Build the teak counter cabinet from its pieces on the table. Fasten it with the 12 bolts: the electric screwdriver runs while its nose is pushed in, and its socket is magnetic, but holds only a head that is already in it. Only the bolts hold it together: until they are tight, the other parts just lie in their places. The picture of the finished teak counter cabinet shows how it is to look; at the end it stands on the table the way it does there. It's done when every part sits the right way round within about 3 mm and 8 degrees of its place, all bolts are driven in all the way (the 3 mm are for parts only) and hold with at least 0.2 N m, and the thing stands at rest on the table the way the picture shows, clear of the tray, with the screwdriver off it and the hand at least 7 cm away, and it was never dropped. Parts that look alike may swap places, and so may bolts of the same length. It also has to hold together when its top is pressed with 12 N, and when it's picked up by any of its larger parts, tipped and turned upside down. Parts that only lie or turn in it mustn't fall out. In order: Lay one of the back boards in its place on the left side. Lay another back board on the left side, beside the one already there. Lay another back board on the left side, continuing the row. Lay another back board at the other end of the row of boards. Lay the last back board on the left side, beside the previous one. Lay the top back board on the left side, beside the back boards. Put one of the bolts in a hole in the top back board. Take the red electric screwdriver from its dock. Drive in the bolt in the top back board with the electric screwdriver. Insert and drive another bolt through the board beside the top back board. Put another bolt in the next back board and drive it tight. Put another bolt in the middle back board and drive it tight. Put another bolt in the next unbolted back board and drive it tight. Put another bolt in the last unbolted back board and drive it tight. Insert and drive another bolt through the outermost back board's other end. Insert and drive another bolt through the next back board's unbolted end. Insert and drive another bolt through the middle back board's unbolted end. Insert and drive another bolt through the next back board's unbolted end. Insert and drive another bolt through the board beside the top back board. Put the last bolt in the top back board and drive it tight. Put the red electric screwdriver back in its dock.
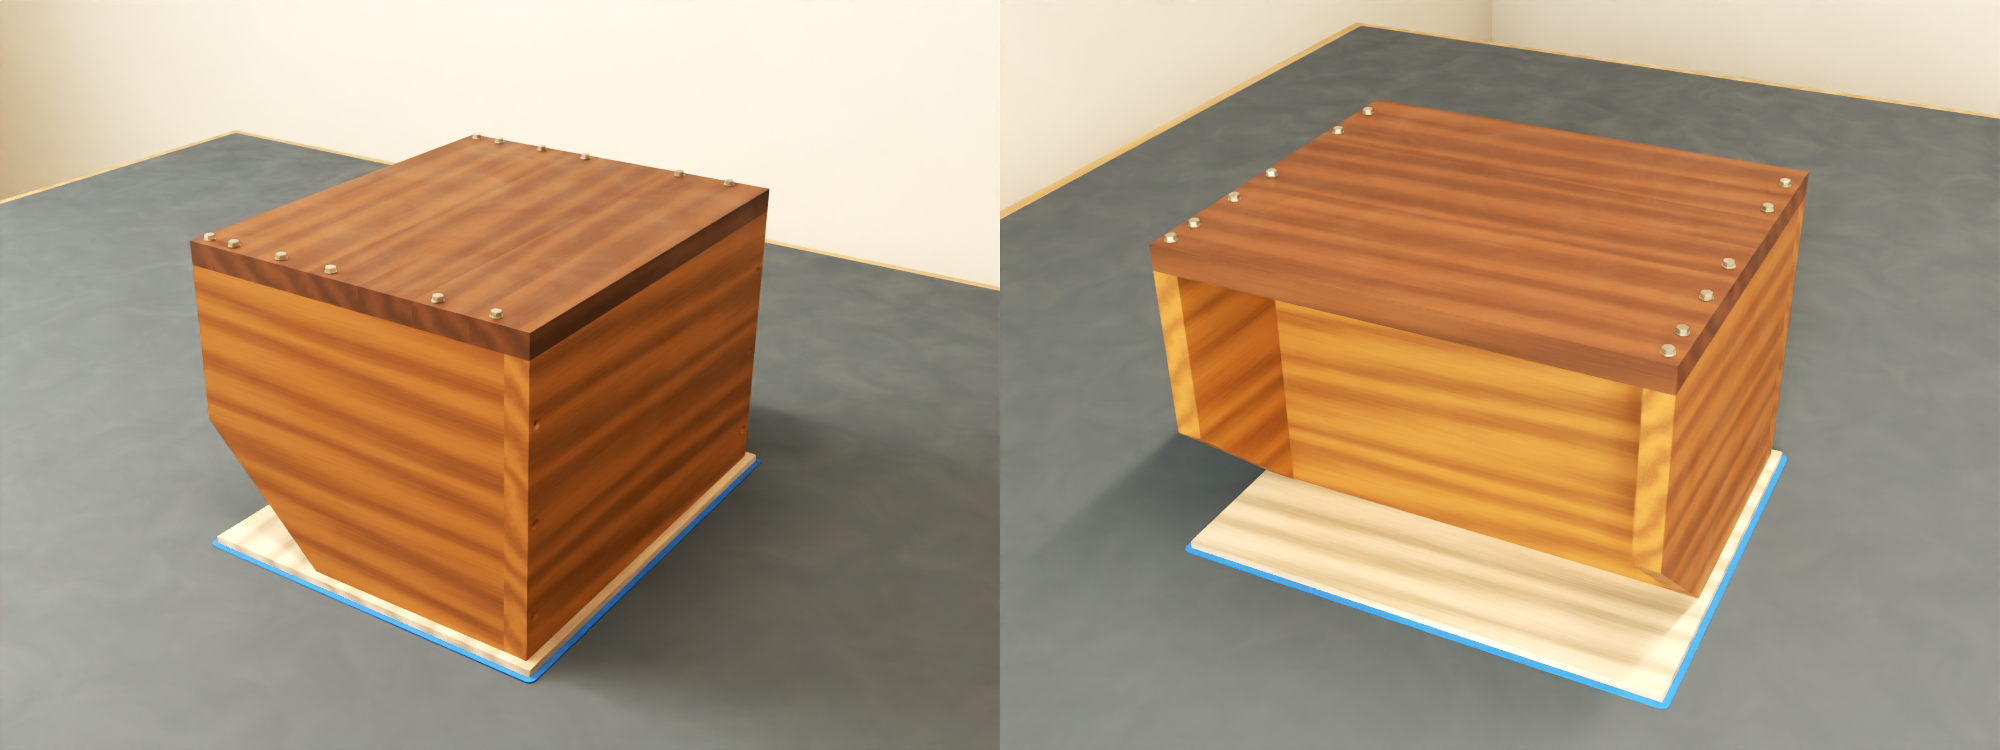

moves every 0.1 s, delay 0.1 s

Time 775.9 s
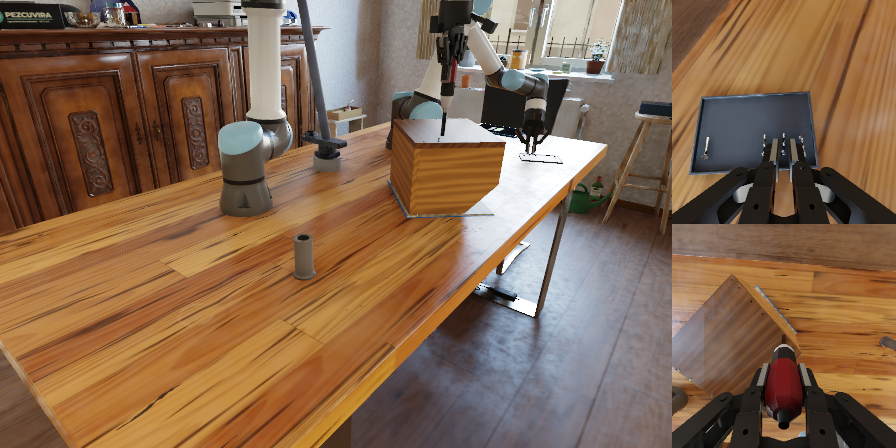C525 R566528520500600500441500419030 L692614664484584448404500530010

L500503500
L501502500
L500500500
hold
hold
hold
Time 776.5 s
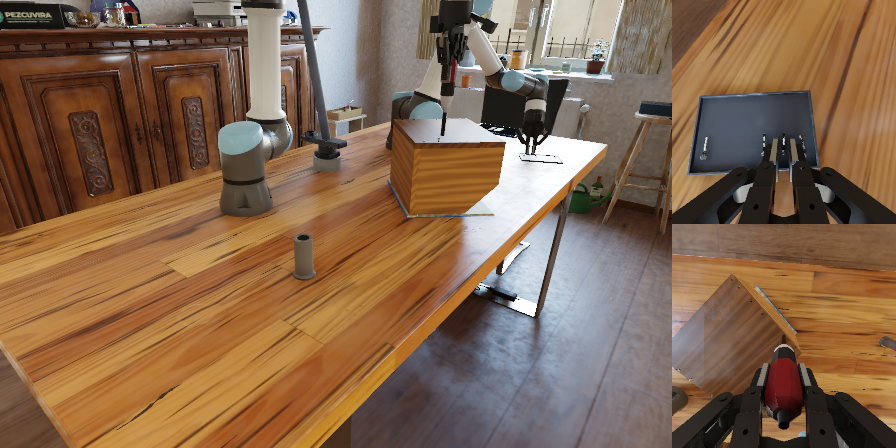C525 R566528520500600500441500419030 L692615664484584448404500530010

hold
hold
hold
hold
hold
hold
hold
hold
hold
hold
hold
hold
hold
hold
hold
hold
hold
hold
hold
L500500500500500500490
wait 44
R499499501
R498500502
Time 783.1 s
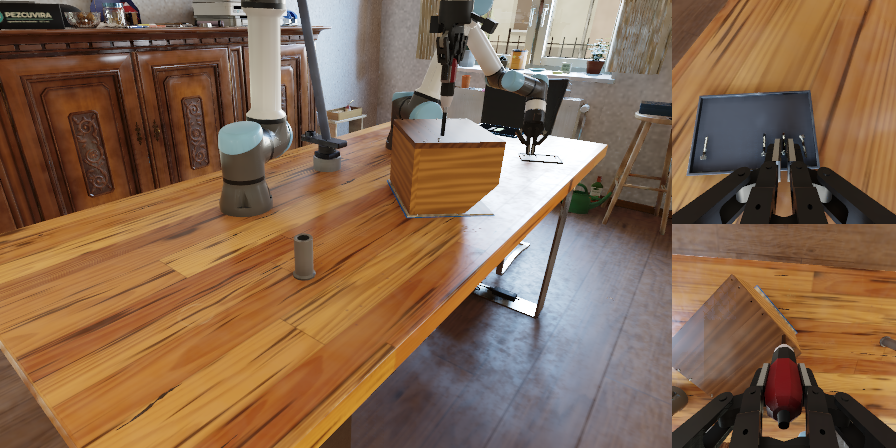C525 R566528520500600500441500419030 L692615664484584448404500530006

R497500503
R497500504
R498499503
R499499502
hold
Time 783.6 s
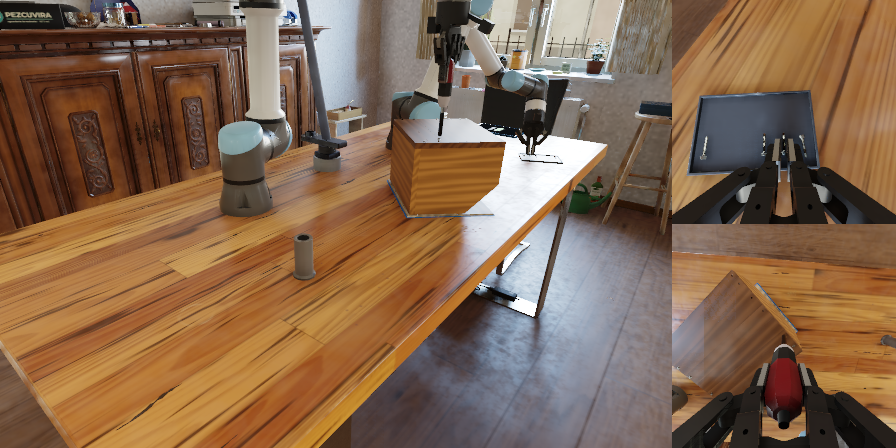C525 R565528522500600500441500419030 L692615664484584448404500530006

R500499500
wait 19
R500501500
R499503500
R499504500
R500504500
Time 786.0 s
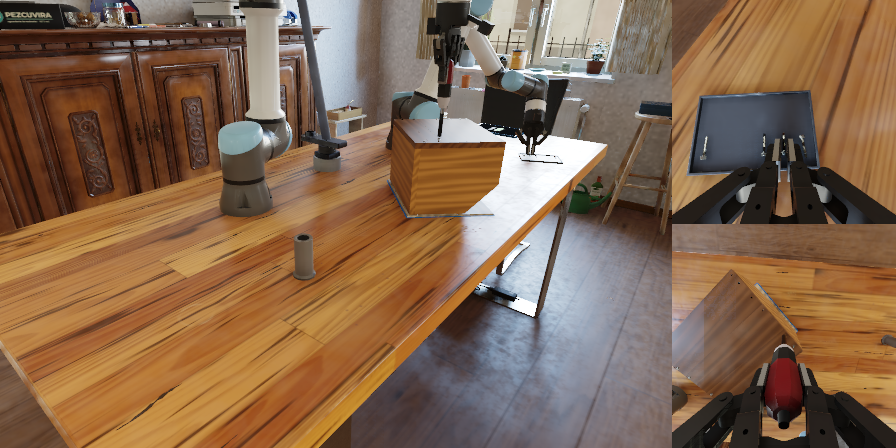C525 R565529522500600500441500419030 L692615664484584448404500530006

R500504500
R500504500
R500505500
R500505500
hold
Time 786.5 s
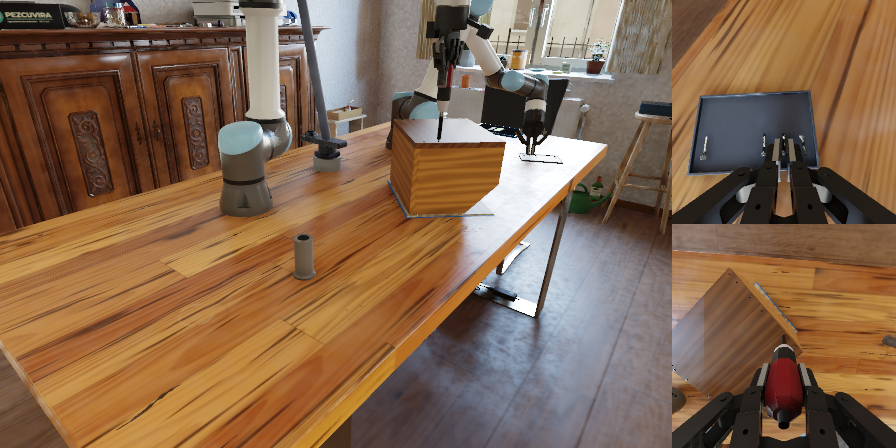C525 R565531522500600500441500419030 L692615664484584448404501530006

hold
R500503500500501500500
hold
hold
R500504500
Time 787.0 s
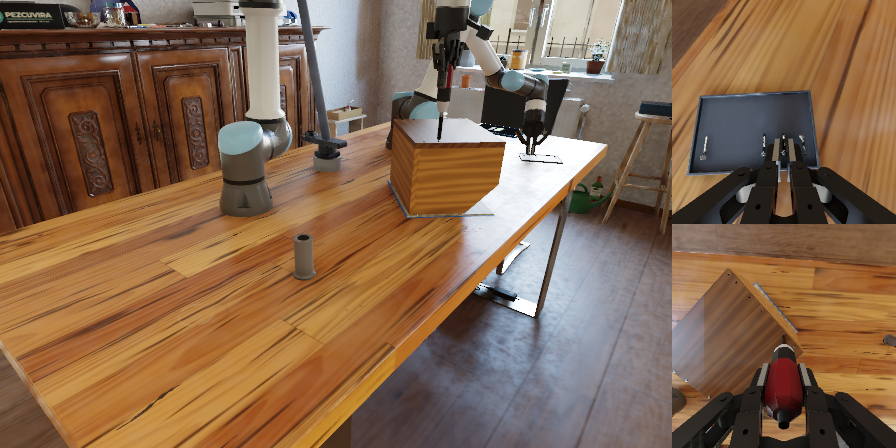C525 R565531522500600500440500420030 L692615664484584448404501530006

hold
hold
hold
hold
R500504500
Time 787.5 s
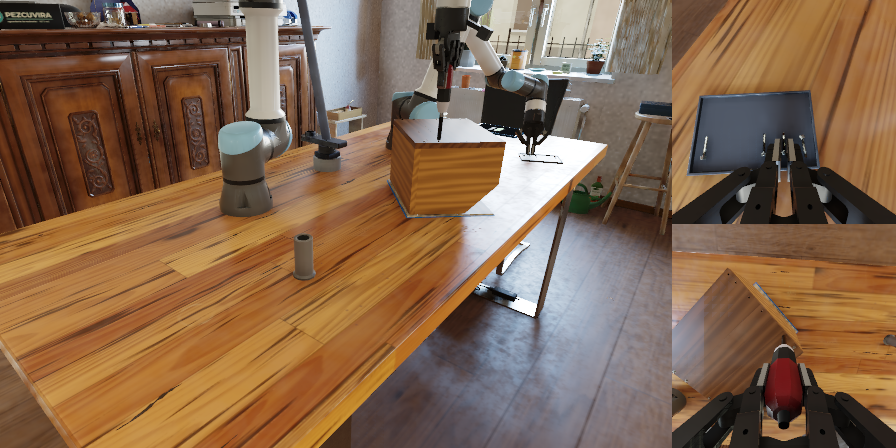C525 R565532522500600500440500420030 L692615664484584448404501530006

hold
hold
hold
hold
R500504500
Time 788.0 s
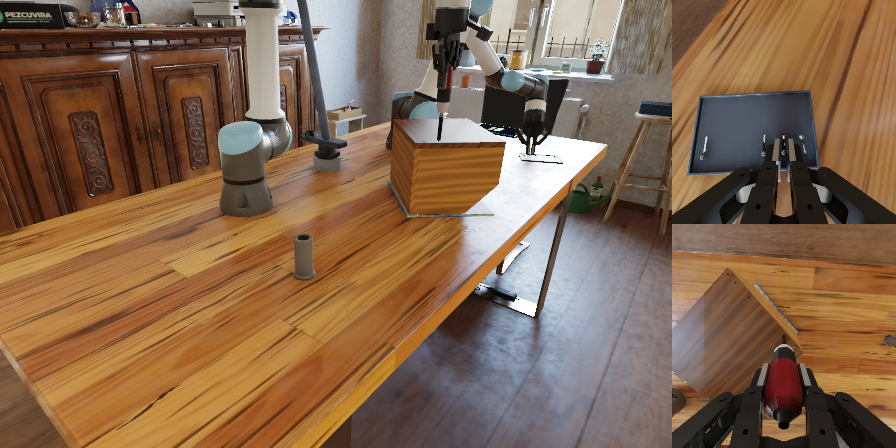C525 R565532522500600500440500420030 L692615664484584448404501530006

hold
hold
R500503500500501500500
hold
R500504500
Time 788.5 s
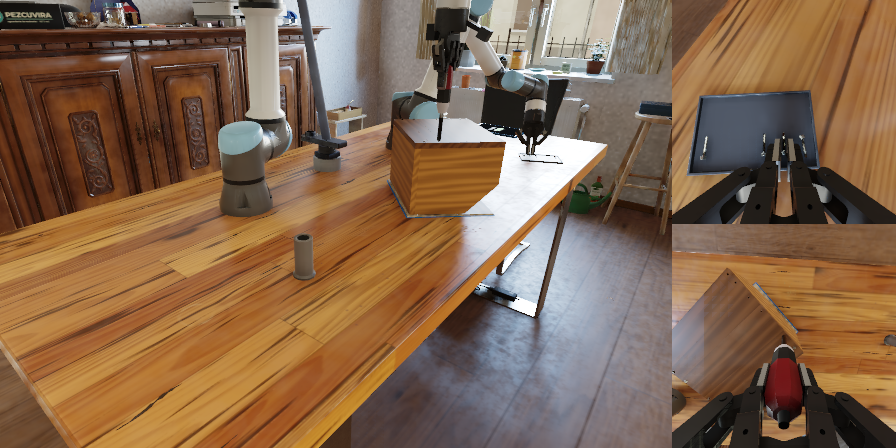C525 R565532522500600500440500420030 L692615664484584448404501530006

hold
hold
hold
hold
R500504500
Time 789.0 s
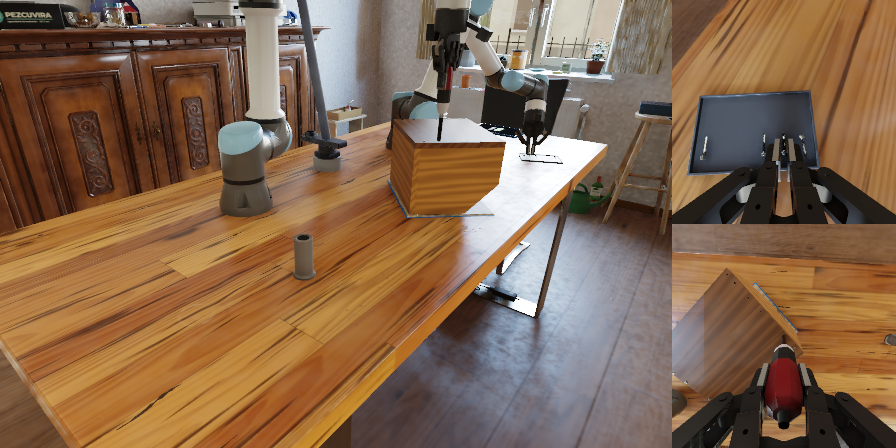C525 R565532522500600500439500421030 L692615664484584448404501530006

hold
hold
hold
R500504500
hold
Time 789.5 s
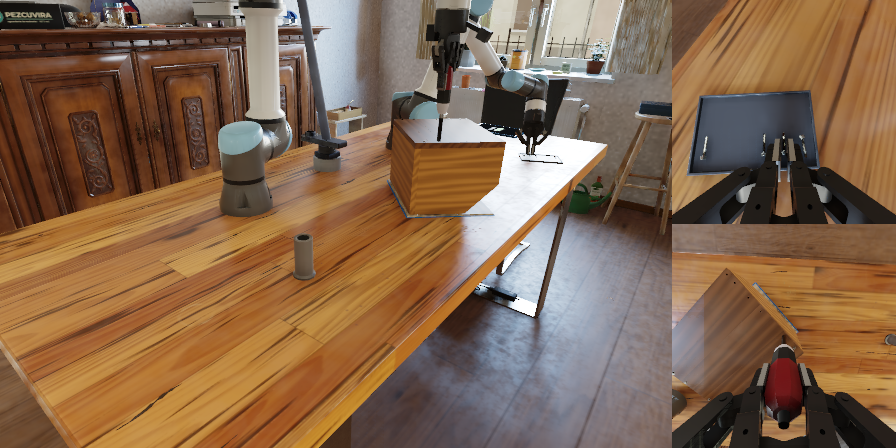C525 R565532522500600500439500421030 L692615664484584448404501530006

hold
hold
R500504500
hold
R500504500500501500500
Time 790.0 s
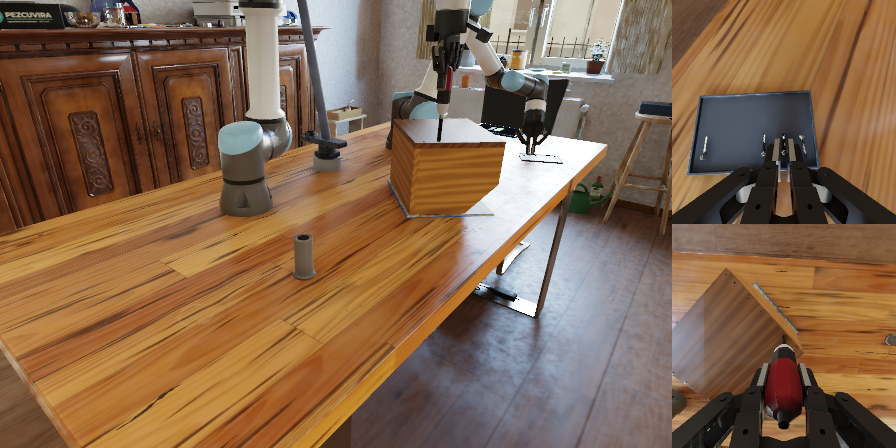C525 R565533522500600500439500421030 L692615664484584448404501530006

hold
hold
R500504500
R500499500
hold
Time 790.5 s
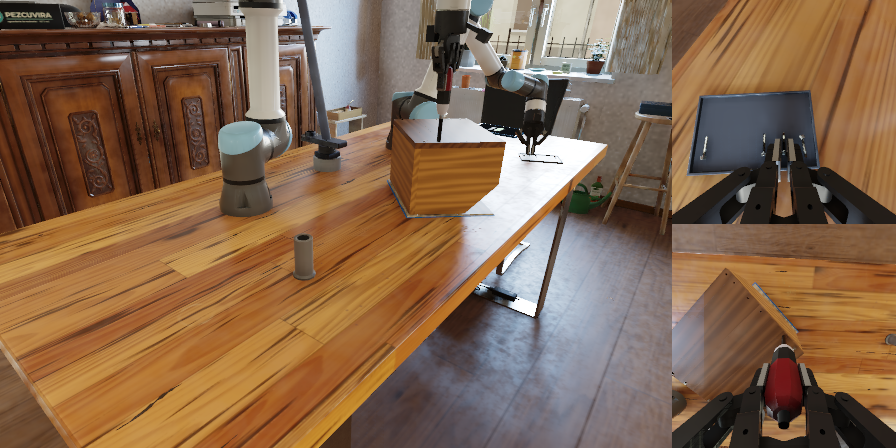C525 R565533522500600500439500421030 L692615664484584448404500530006

hold
hold
hold
hold
hold
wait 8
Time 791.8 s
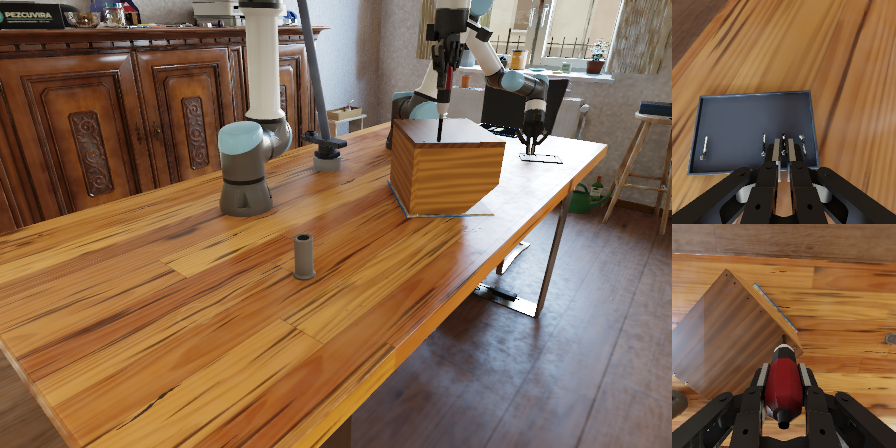C525 R565532522500600500439500421030 L692615664484584448404501530006

hold
hold
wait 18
R500501500 L500499500
R500499500500499500500 L499496500
R500496499 L498492498
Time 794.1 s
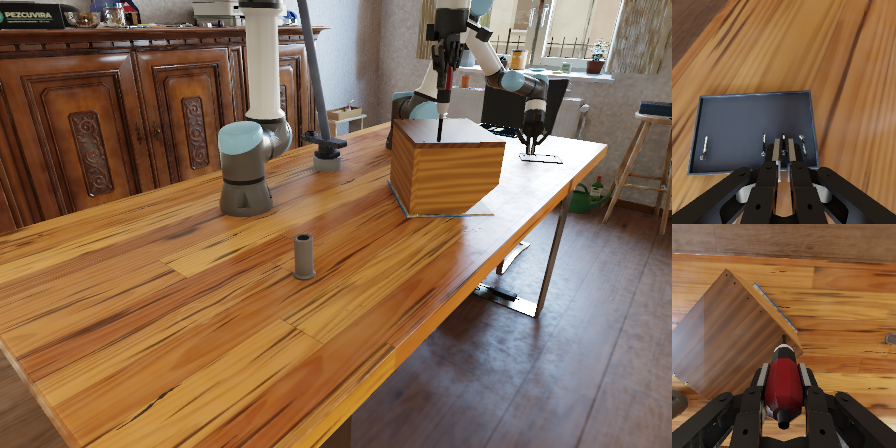C525 R565532522500600500439500421030 L692615664484584448404500530006

R500491498500499500500 L496487494501501498500
R499485495 L492482489502502497500
R499483488 L487476483503503496500
R498483480 L482473477503504494500
R497485472 L478472472504505493500
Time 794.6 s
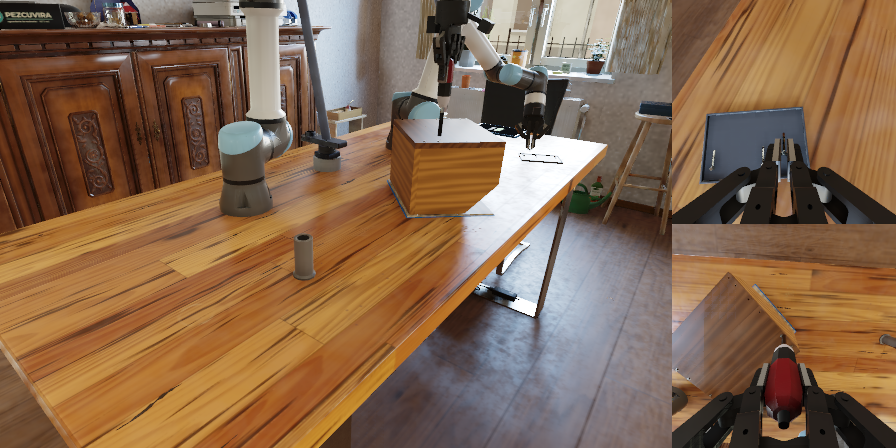C525 R564527519501600500440500420030 L688606660487586451405504532006

R496487463500501500500 L476470468504505492500
R495491456 L475470467504505491500
R495492452500500500500 L475470467504506491500
R495492450 L473469467505506492500
R495492450 L473469466505506492500
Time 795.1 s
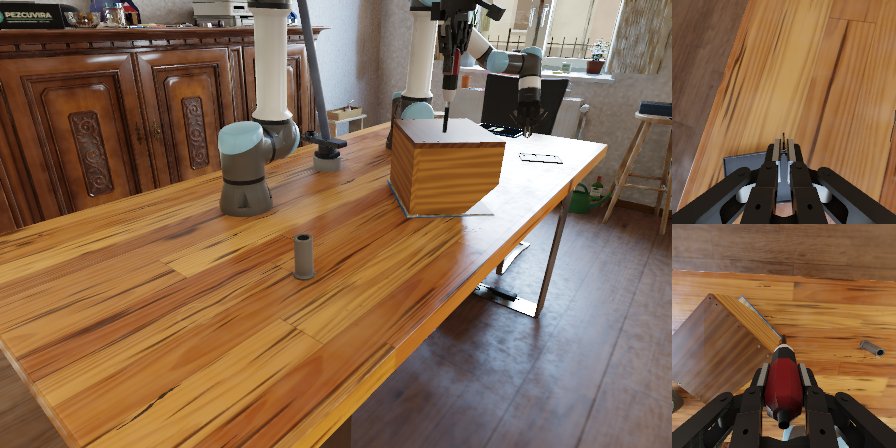C525 R562521502501600500439501421030 L676592645496590458410514540006

R495493453499499500500 L474471467505506492500
R495495456 L474471465505506492500
R497495464 L474473466505506492500
R498496470 L473471466506506492500
R498497479 L474471467506506493500
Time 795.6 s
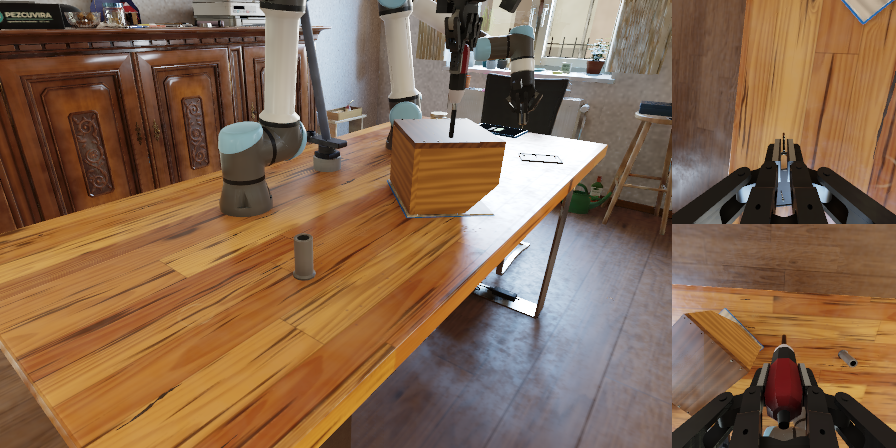C525 R560518475501600500440501420030 L661575625507594468419524553006

R499498487 L474471467506506493500
R500499494 L473471466506506493500
L472473467506506493500
L471477466507506493500
L472483465507506493500
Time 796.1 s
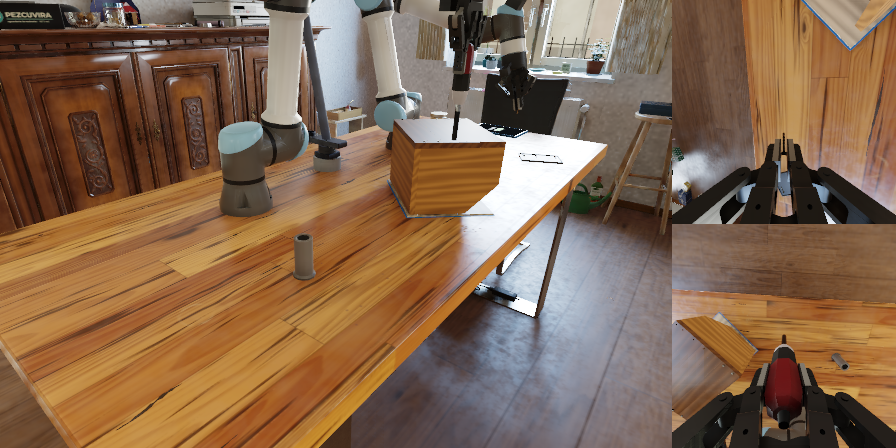C525 R559517468501600500440500420030 L646559607518596478429528564006

R500499500 L472489463507506494500
L471494461507506494500
L469498460507506494500
L468500458507506494500
L468500457507506494500
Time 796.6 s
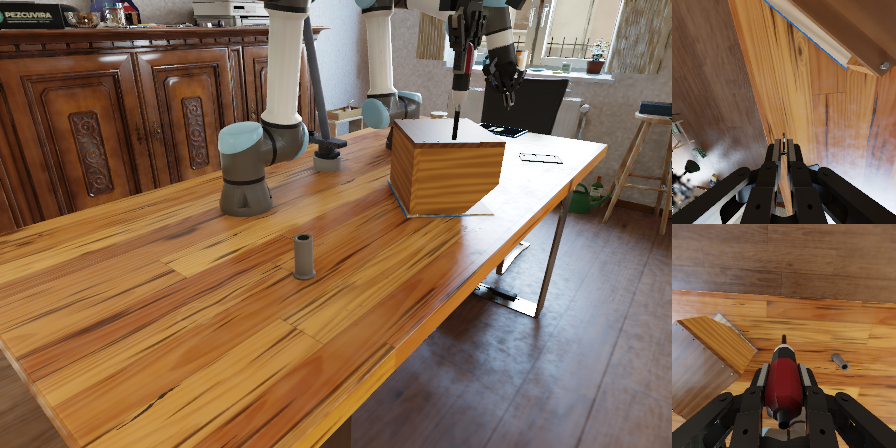C525 R559517468501600500440500420030 L630553586528595489440526575006

L468500458508506494500
L468500458508506495500
L469501458508506495500
L469501460508506495500
L468501460508506495500
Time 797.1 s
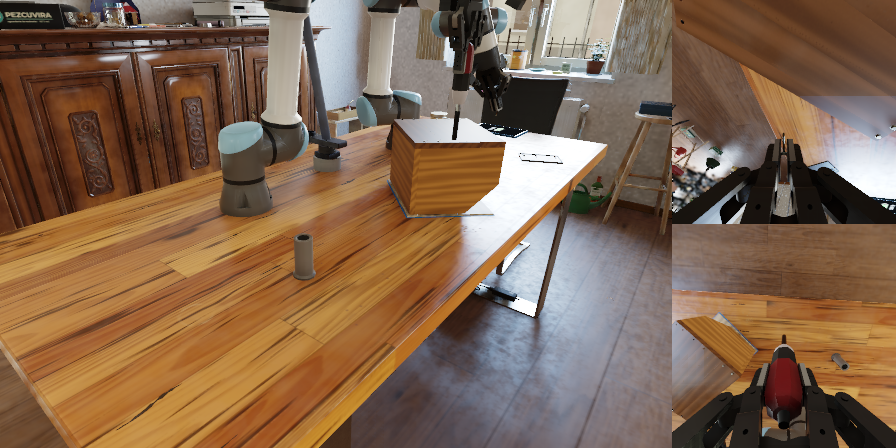C525 R559517468501600500440500420030 L613553564538593500451520585006

L468500460508506495500
L469499459509506496500
L471498459509506496500
L472500459509505496500
L474503461508505496500
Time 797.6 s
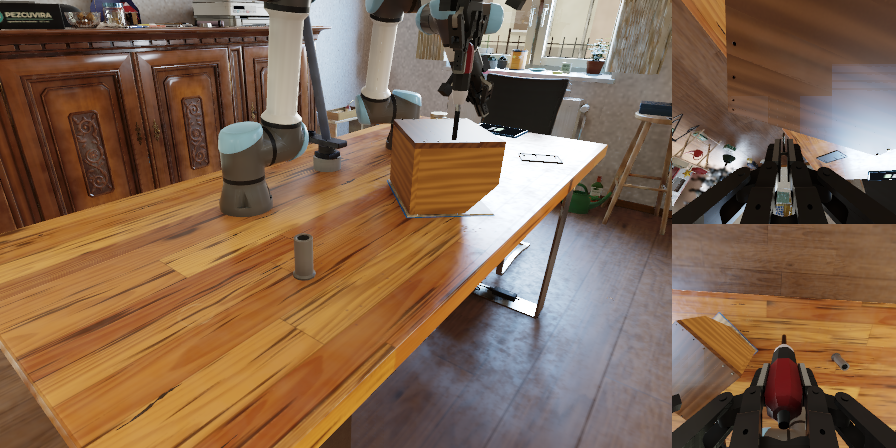C525 R559517468501600500440500420030 L596553542547588510462509592006

L476507465508504497500
L481509472506503497500
L486511479504502498500
L493511488503502499500
L497511494
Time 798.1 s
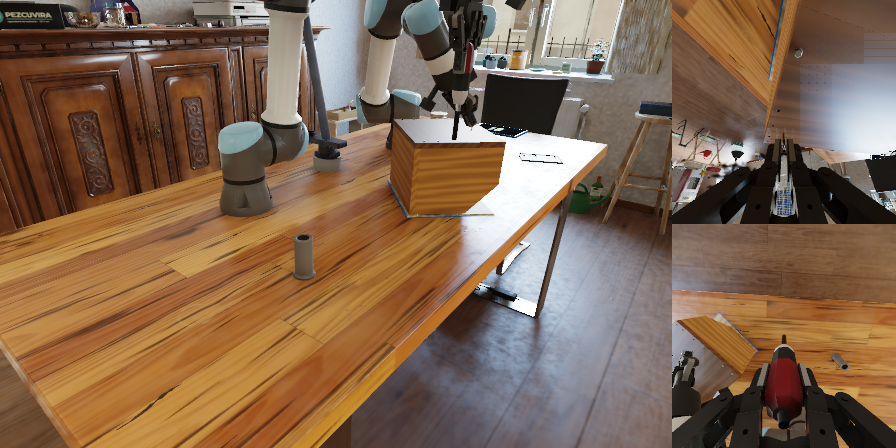C525 R559517468501600500440500420030 L584555526553583517469500595006

L499509498
L499505500
L500502500
hold
hold
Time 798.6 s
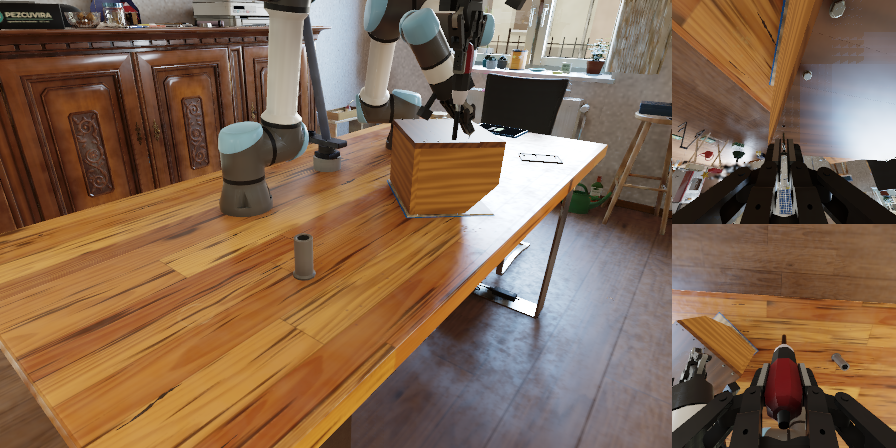C525 R559517468501600500440500420030 L583560523553583518470498595006

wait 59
L499501500
L497502499500499500500
L496503499
L496503499
L497503499
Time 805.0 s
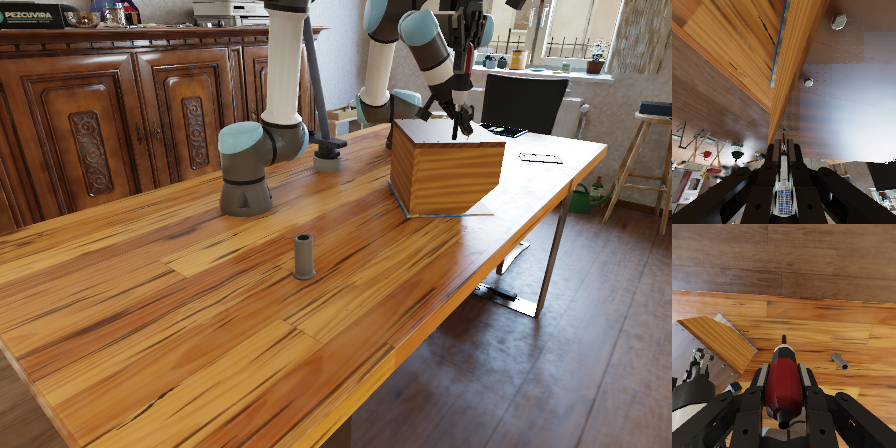C525 R559517468501600500440500420030 L582561523553583519469498595006

L499503500
hold
L500500500
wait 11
L500502500
L500503501499500499500
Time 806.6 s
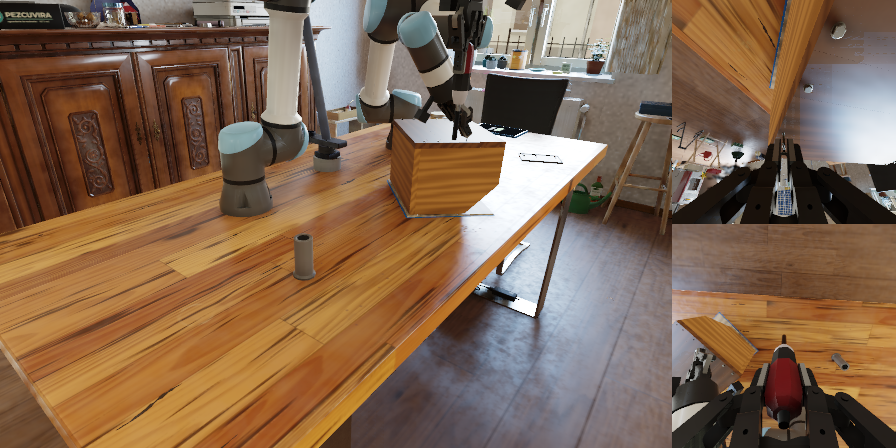C525 R559517468501600500440500420030 L581561523553583519469498595006

L501504501
hold
L502503501
hold
hold
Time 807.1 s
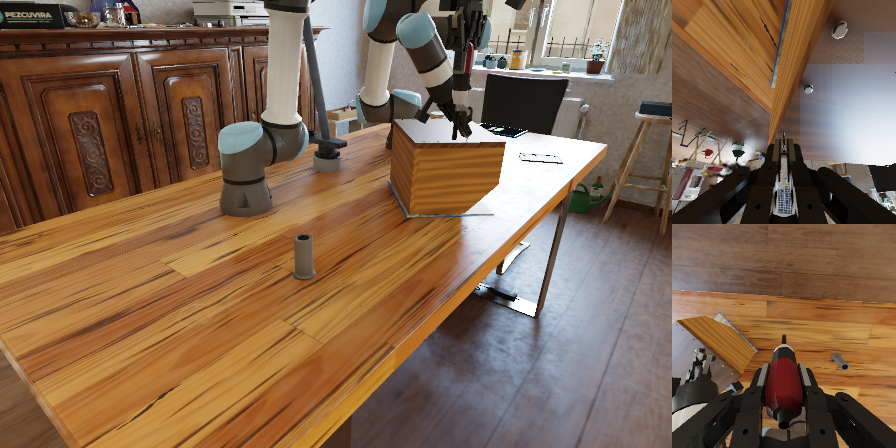C525 R559517468501600500440500420030 L581562523554582518469500595006

L501501500501500499500
L501502500502500495500
L499502500503500490500
L499503500505500487500
L498502500505500486500
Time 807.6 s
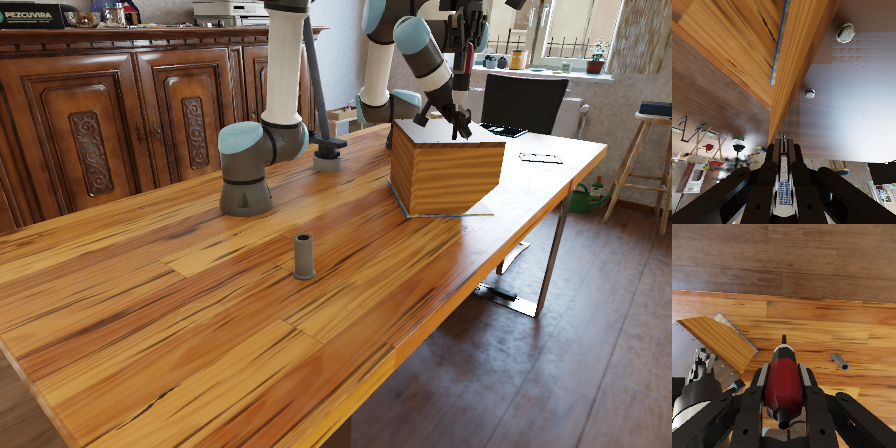C525 R559517468501600500440500420030 L581562523559578520469500595006

L498502499505500486500
L498501499505500487500
L499502499503500492500
L500502500501500497500
hold
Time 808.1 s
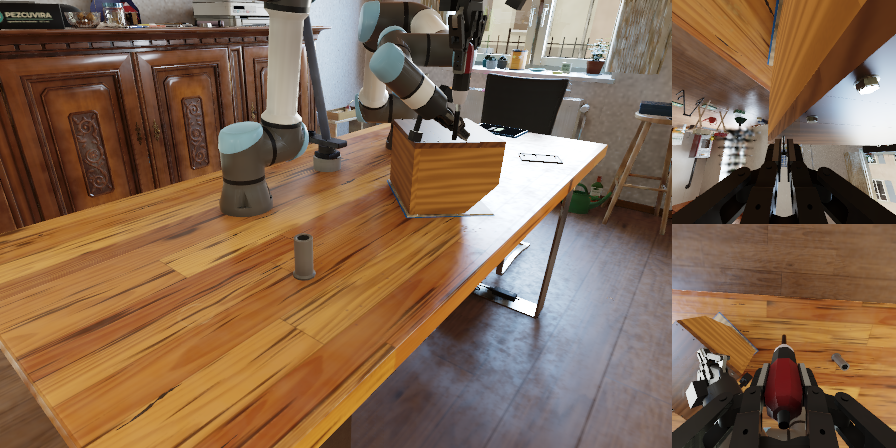C525 R559517468501600500440500420030 L580563522575562525469499595006

hold
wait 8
L500499500
L500499500500500500515
L500500500500500500507
hold
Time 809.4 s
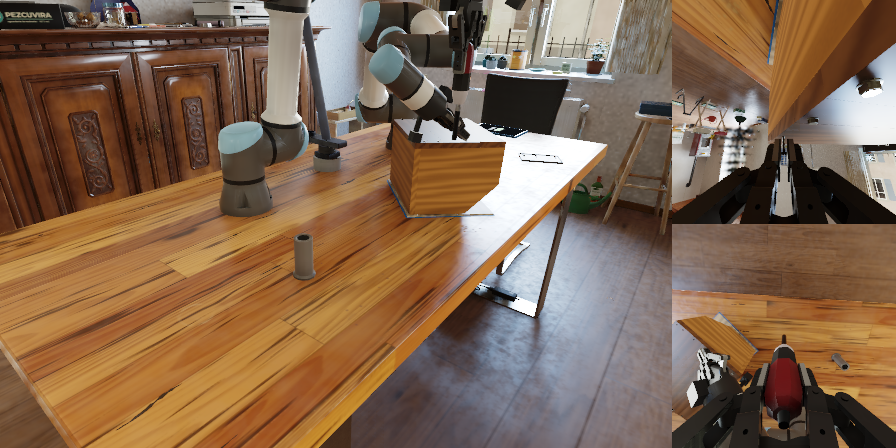C525 R559517468501600500440500420030 L580563522575561525469499595017

hold
hold
hold
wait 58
R501499503 L499498500
R503499507 L498496500
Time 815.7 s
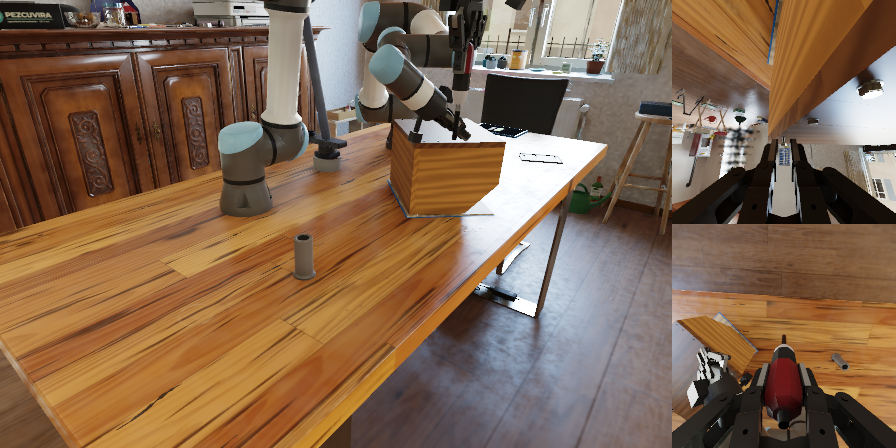C525 R559517468501600500440500420030 L580563522575561525469499595013

R507499514 L500493502499500500500
R511500522 L503492506498499501500
R515501532 L509491512496499502500
R518501539 L515492518494499503500
R520500543 L520493526492498504500
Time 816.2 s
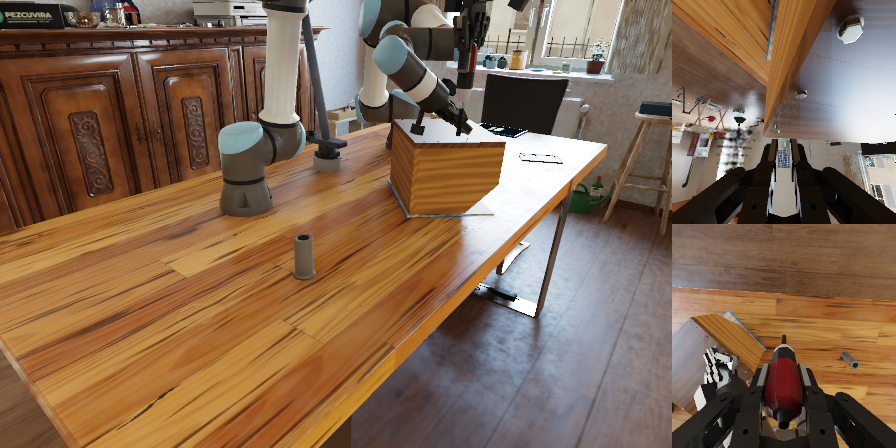C525 R565518480500600500440500420030 L582560526573564523468503595013

R521501545 L525497533490498504500
R522502547 L530499538488498505500
R521502546 L532500539488497506500
R521503546 L533499540488497506500
R521504544 L533500539489497506500
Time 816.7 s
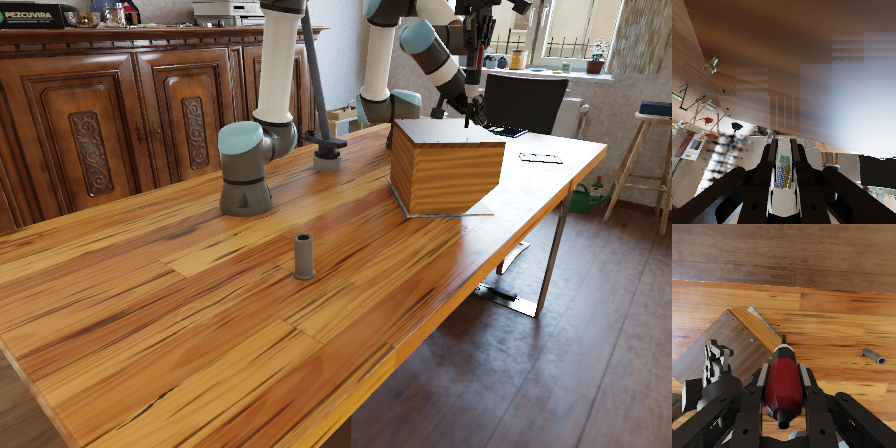C525 R576519505500600499440500420030 L598559545566574513462518591013

R518507537 L533501538489496507500
R514510530 L534501538489496507500
R510512521 L533500538489496507500
R506512513 L533500538489496507500
R503511506 L532501537490496507500
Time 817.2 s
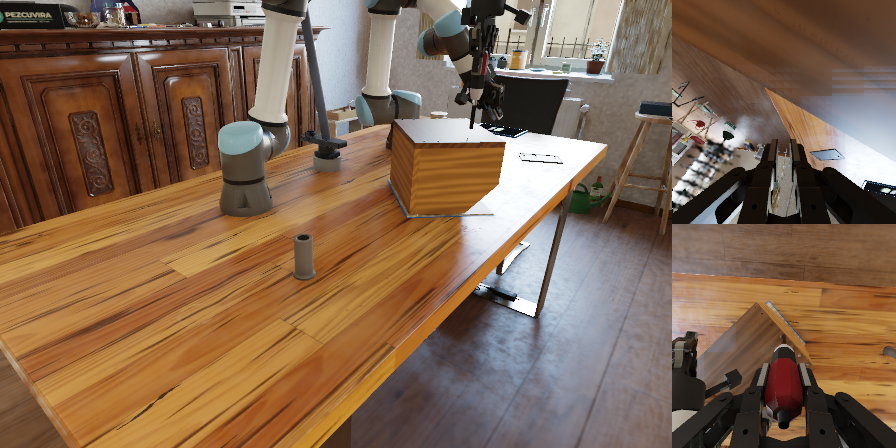C525 R584524521500600500440500420030 L614559564557582502454530584013

R501508502 L532501539490495507500
R500504500 L532501540490495507500
L531501538491496507500
R500500500 L532501538491495508500
L532501538491495508500
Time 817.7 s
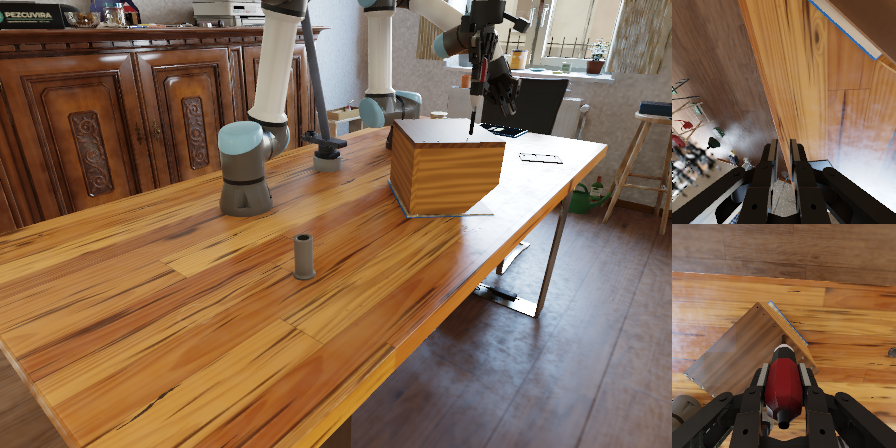C525 R585528522501600500440500420030 L633560586544589488442538572013

L531504538491495508500
L530509538492495509500
L529513536492495509500
L530518537492494509500
L529521536493494510500
